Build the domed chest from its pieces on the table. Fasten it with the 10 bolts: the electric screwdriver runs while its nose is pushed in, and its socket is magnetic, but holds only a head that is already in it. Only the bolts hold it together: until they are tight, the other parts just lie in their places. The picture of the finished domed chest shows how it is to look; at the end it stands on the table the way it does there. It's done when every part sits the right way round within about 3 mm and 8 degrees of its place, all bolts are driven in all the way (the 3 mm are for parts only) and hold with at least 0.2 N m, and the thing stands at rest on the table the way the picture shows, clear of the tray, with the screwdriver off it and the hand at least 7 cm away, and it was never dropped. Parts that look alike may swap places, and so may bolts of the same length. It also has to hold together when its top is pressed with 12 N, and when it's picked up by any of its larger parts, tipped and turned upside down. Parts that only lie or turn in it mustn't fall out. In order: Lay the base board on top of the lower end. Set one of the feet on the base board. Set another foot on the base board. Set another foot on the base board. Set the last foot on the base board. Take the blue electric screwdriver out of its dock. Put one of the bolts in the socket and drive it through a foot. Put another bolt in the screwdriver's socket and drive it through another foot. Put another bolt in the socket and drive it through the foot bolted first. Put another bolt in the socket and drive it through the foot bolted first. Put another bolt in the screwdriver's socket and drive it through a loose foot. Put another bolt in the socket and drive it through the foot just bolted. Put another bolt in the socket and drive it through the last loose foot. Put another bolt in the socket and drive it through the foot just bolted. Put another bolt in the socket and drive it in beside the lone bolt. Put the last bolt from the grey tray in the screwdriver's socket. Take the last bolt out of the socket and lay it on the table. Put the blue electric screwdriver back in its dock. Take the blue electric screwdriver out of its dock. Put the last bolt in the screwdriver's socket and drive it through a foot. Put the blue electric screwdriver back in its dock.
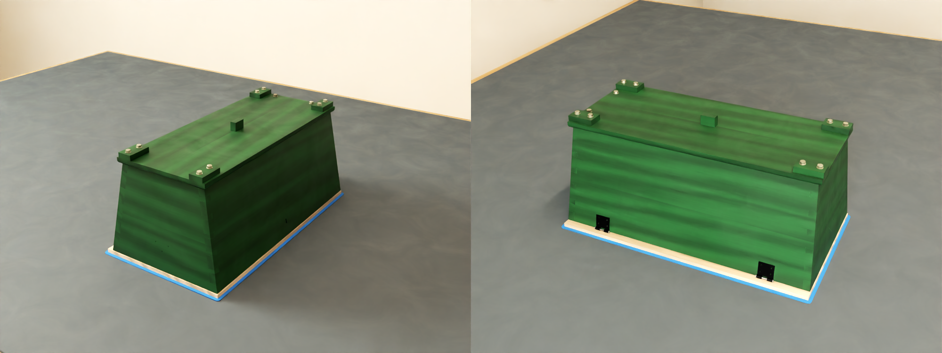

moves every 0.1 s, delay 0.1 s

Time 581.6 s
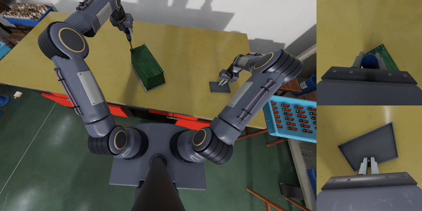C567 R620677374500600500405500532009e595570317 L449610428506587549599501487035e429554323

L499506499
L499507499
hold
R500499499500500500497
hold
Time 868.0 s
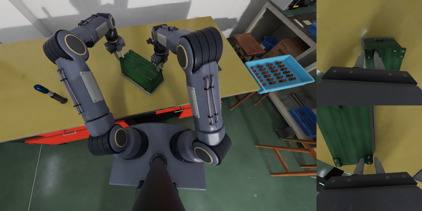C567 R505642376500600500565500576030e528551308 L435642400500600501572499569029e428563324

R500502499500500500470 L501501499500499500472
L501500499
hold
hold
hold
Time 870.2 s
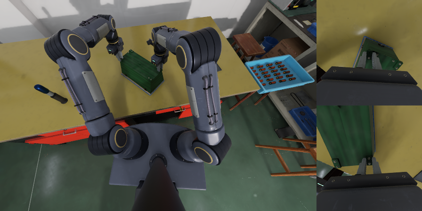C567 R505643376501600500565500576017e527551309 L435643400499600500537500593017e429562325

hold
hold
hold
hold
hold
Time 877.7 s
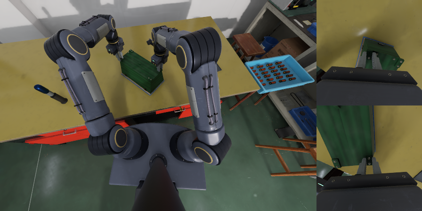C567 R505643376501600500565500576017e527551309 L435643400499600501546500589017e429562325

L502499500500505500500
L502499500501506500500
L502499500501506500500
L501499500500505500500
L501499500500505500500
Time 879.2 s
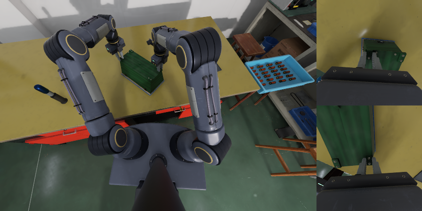C567 R505643376501600500565500576017e527551309 L435643400499600501563499578017e428563325

hold
hold
hold
hold
hold
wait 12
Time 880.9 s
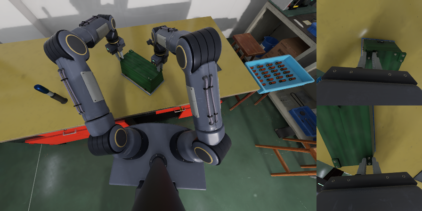C567 R505643376500600500565500576017e527551309 L435643400499600501563500577017e428563325

hold
hold
hold
hold
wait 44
R501500499501500500514 L501500498500501500514
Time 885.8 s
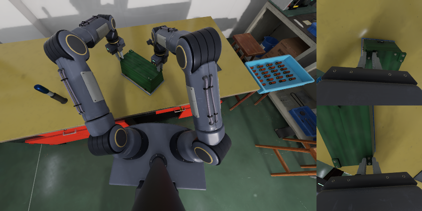C567 R505643376501600500565500576017e527551309 L435643400499600501563500577017e428563325

R501500499501500500510 L501500498500501500510
R501500499500500500500
hold
hold
hold
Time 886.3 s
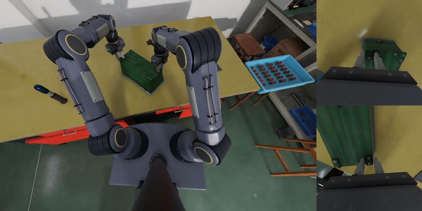C567 R505643376501600500565500576027e527551308 L435643400499600501564499577031e428562324

R500498499 L500499499500501500500
R501493499 L499494498
R501487499500499500500 L498487497500500500540
R506483499500493500500 L493478493501501500540
R513482498500485500482 L485473487502503501540
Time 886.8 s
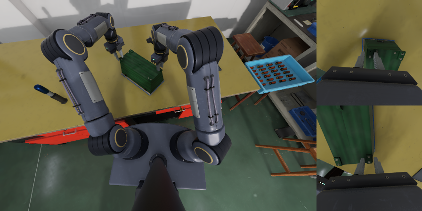C567 R505640376501600500563500578027e528550307 L435640399500600501565499576027e428561323

R522489497500475501500 L474476480504505502540
R530499496500465501500 L464482474505506502529e478480468
R535509496500460500500 L459489471505506502500
R535515496500459500500 L459494471505506502500
R536518497500457500500 L458495469505507502500
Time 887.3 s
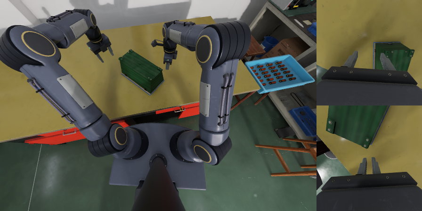C567 R519639375500600500509500600008e539546307 L417630387497600509572496569069e419550308

R536520497500457500500 L459494469505507503500
R536520497500457500500 L459493469505506503500
R536519498500457500500 L458493469505506503500
R536519498500458500500 L458493469505507503500
R538521498500457500500 L458493469505507503500
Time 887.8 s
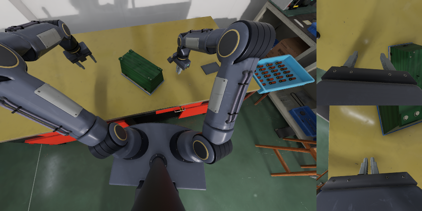C567 R538650374500600500434500575008e555548310 L393627370494598520581493559069e412542289

R536521498500457500500 L459494470505506503500
R535521497500457500500 L458495469504506504500
R532523497500459500500 L459494468504507504500
R531527497500462500500 L458494466505507504500
R524528498500471500500 L458493468505506504500
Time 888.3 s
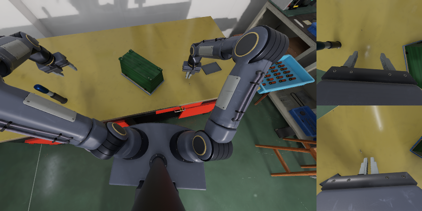C567 R557662373500600500400500505008e571553314 L370624354491595529588494547069e411538275

R517528499501480500500 L457493468505506504500
R509521499501489500500 L457494469505506504500
R504514498500496500500 L456496469505506504500
R501506499 L458499471504507504500
L460502473504507505500
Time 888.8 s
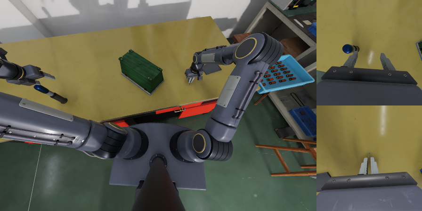C567 R563674372500600500402500478008e577561318 L346622337488591539593497537069e410538269

L464507478504505505500e482510495
Re504501500 L471512484503504503500
L481513491502502502500
L492510498
L498504501
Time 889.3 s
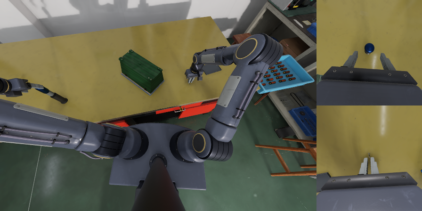C567 R564674373500600500402500479008e579561318 L330628329486588544596500529069e401544268

hold
hold
hold
hold
hold
hold
hold
hold
hold
L501499499
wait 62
L501500499
R500500498 L501502501
R500501498 L500507503
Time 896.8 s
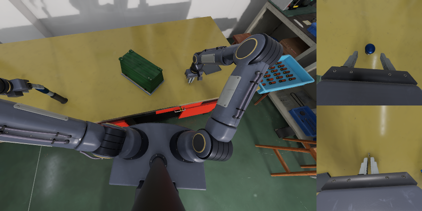C567 R564674373500600500402500479008e578561318 L330628329486588544596501530069e400544268

R501502497 L498514507
R502503496 L497519509
R502503497 L498522511
R501504497 L498521511
R501505497 L498519509
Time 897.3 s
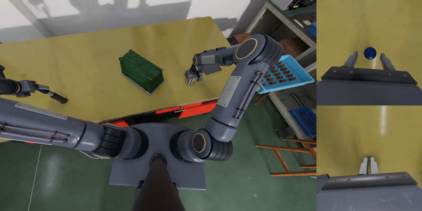C567 R564676372500600500402500479008e579562318 L329637333486589544596500530069e395549271

R501504498 L499516507
R500503499 L499510505
L500505502501500501460
L501501500501500501460
R501500499 L501499499500500500460
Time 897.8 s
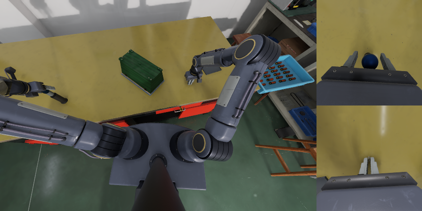C567 R564678371500600500402500479008e579563319 L328645337485588545596501529069e392553273

L501499499500500500460
L501499499500500500460
L501499499500500500464
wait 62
R501500499500500500492
hold
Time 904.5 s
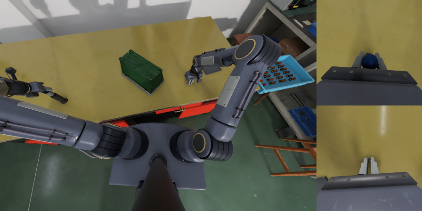C567 R564678371500600500402500479008e579562319 L327645337485588545596501530036e392553273

hold
hold
hold
R500495500500501500500 L502496499
R499488499500502501500 L502492499
R496477497500507505500 L502483500
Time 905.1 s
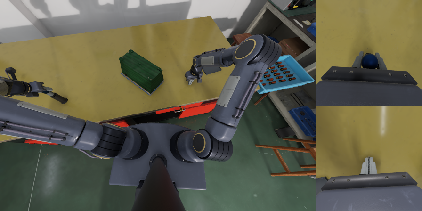C567 R564677371500600500402500480002e579562318 L328645337485588545596501530036e392553273

R493468495499513511500 L501473499
R488465492498521517500 L501463498
R484466488495528522500 L501457498
R481468487492530525500 L502455499
R480470487490531527500 L504455500500501500500
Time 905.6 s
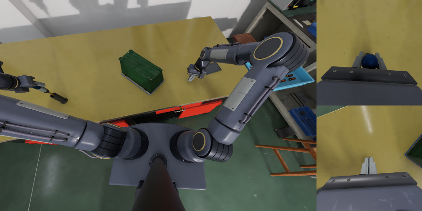C567 R558662368477597500403477511002e586555308 L328631337485588545595501530036e397548272

R479471487486531527500 L514459501
R480472488483529527500 L527467501500501500500
R481473488481527528500 L540476503500502500500
R482473488479525528500 L549483504500503500500
R481472488476522528500 L553488504500503500500
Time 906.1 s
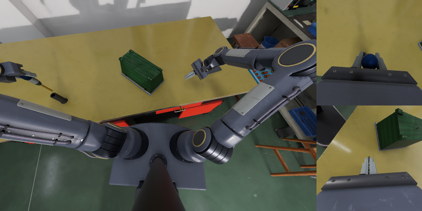C567 R547646362433575502445449567002e597554299 L339612338486588545596501528036e408539269

R480472487473520528500 L554490504500503500500
R480472487472517527500 L553491504500503499500
R479471486472514527500 L554491504500503499500
R479476489476509523500 L553491505500503500500
R479482492480506518500 L554491506500503500500
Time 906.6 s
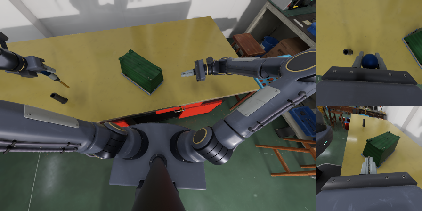C567 R535631355406533504497478598002e603557296 L368607341489588546597501523036e424530260

R482490495486504512500 L555491505500503500500
R487496497493502506500 L554491503500503499500
R494499498 L552491503500503499500e519497487
L553491505500503500500
L553491505500502500500
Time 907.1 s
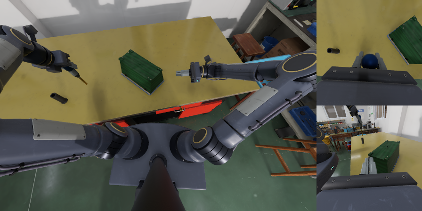C567 R527626353401516505505500600002e604560299 L397603345491588546599501517036e436528251

L553490504500503499500
L552491503500503499500
L550492503500503500500e510500494
L550492504500503500500
L553492505500503499500
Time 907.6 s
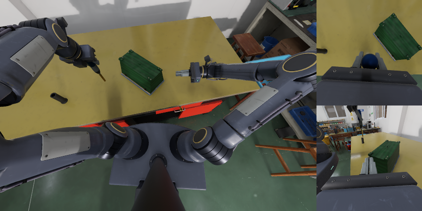C567 R526628353401516505505500600002e603563299 L425601347493588547599501513036e442530245

L553491504500503499500
R499499499 L554491504500503500500e503498505
L554491503500503500500
L554490503501503499500
L553489503501503499500e512498511
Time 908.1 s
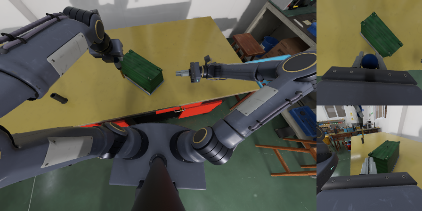C567 R532623351401516506506500600002e608558297 L460592349496588547600501507036e448524246

L552488503500503500500
L552490504500503500500
L553491506501503499500
L552492506500503499500
L552492505500503500500
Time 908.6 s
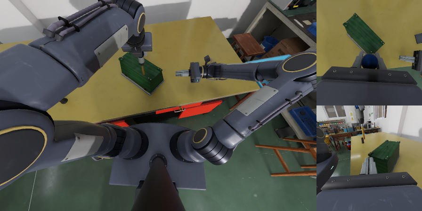C567 R532623351401516506506500600002e608558296 L489588351498588547600501502036e462524251

L551491504501503500500
L551490502501503499500
L550491502500503499500
L547494502501503500500e528509511
L540497502501503500500
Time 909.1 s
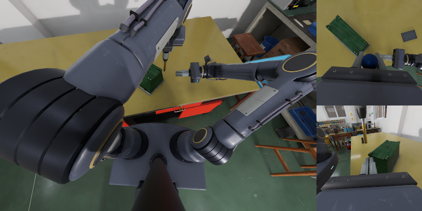C567 R532623351401516506506500600002e608558296 L518584353501588547600501497036e482527256

L528500502
L516502501500501499500
L507503500
L501501499
hold
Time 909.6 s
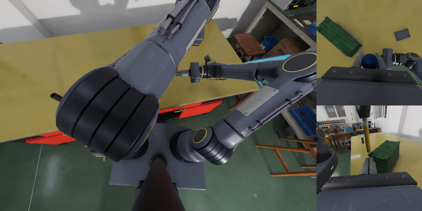C567 R531623351401516506506500600002e608557296 L532585354502588547600501494036e490531259

hold
hold
hold
hold
L499499499
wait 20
L499500498
L499502498
L499503497
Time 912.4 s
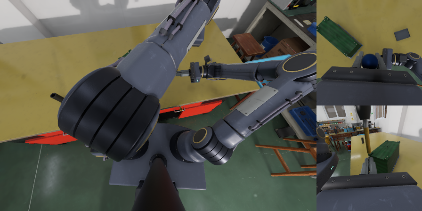C567 R532623351401516506506500600002e608558296 L532586354502588547600501494036e491531259

L499503497
L499503498
L499502499
hold
L499500499
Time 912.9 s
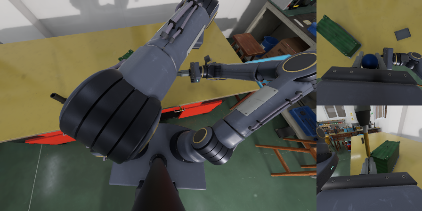C567 R532623351401516506506500600002e608558296 L532588354502588547600501494036e491531259

hold
L499499498
hold
L499499498
L500499499
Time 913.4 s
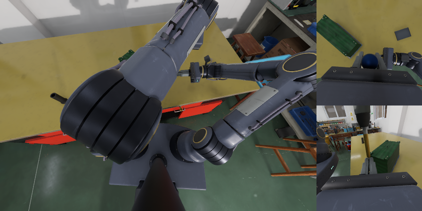C567 R532623351401516506506500600002e608558296 L532588354502588547600501494036e491531258

hold
L499499500
L498499499
L498499499
L498500498
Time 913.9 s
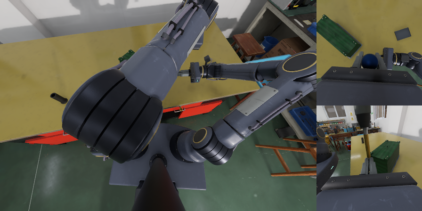C567 R528630351401516505505500600002e605564297 L529595353502588547600500495036e489537258

L498501498
L499502498
R499498499500500501500 L499503499
L499504499
hold
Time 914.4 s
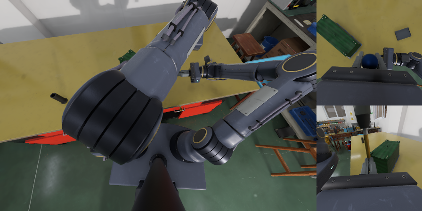C567 R532624351401516506506500600002e608558297 L533589354502588547600500494036e492531258

L498503499
hold
L499501499
L499499499
L499498498
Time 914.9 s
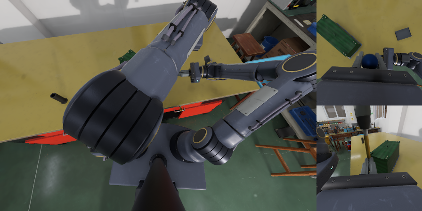C567 R532623351401516506506500600002e608558297 L533590354502588547600501494036e492531258

L498498498
hold
hold
L499499499
hold
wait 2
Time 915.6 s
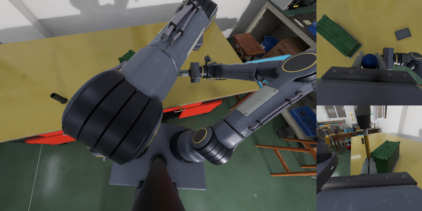C567 R532623351401515506506500600002e608558296 L532589354502588547600500494036e492531258

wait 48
R499500499500500500514
R499500499500500500508
hold
hold
hold
hold
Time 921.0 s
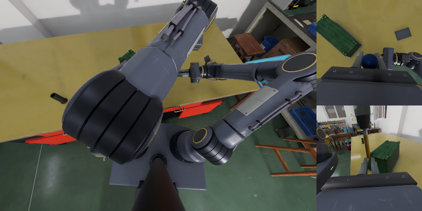C567 R532623351401515506506500600009e608558297 L532589354502588547600501494036e492531258

R501498499
R504496499 L499498498
R511493499 L499495498
R519489499 L499491499
R526487498 L499487499
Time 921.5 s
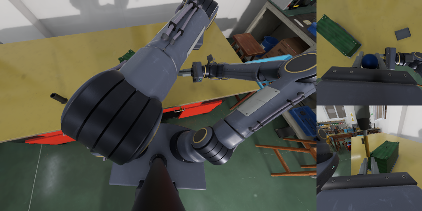C567 R532628351401515505505500600009e605563295 L529595353502588547600501495036e489537257

R530485498 L499484499
R531484498 L499485498
R530484498 L499488498
R528485498 L498493499
R527486497 L499496499
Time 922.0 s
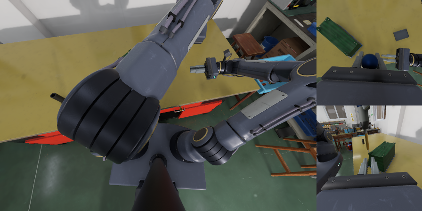C567 R552613350401515506506500600009e609553288 L533582354502588547600500494036e491531259

R522489497
R514491498
R507494499
hold
hold
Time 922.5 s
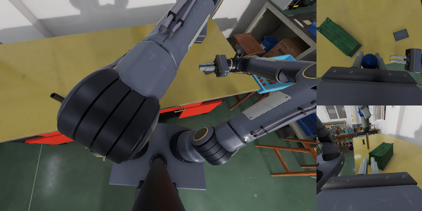C567 R561609350401515506506500600009e610552285 L533582354502588547600500494036e491531259

hold
hold
hold
hold
hold
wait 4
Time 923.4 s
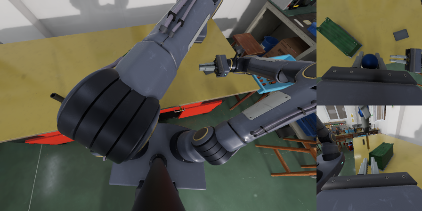C567 R561609350401515506506500600009e610552285 L533582354502588547600500494036e491531259

hold
hold
hold
hold
hold
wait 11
